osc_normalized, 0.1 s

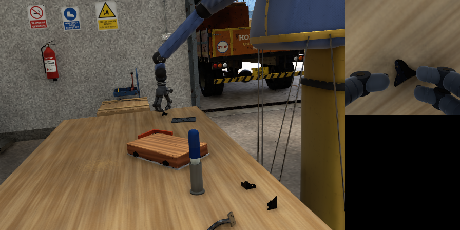R 533 -805 788, 0 0 -100, 69 72 0, 34, tips 0 -29 158, 15 28 159, -15 27 160. Base. Camera 697 1206 1222, -11 -97 -23, -99 13 -8

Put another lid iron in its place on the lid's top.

[-0.002, 0.003, -0.018, 0.000, 0.000, 0.000, 0.50, 0.000, 0.000, 0.000, 0.000, 0.000, 0.000, 0.000, 0.000, 0.000, 0.000, 0.000, 0.000]
